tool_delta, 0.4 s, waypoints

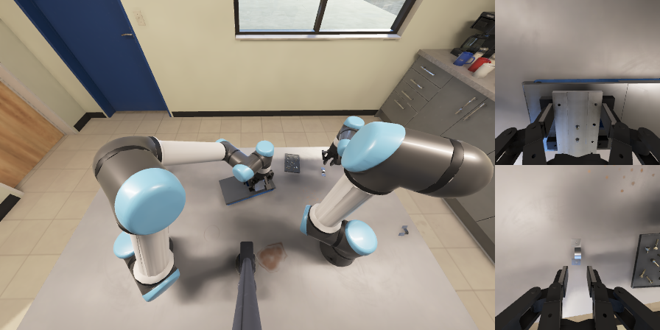R 474 757 590, -1 100 0, -98 -1 21, 29. L 66 782 459, -2 100 -1, -94 -3 -34, 67. Camera 1616, 0 80 60, 100 0 0

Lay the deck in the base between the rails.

R500500500 L500500504500500500490
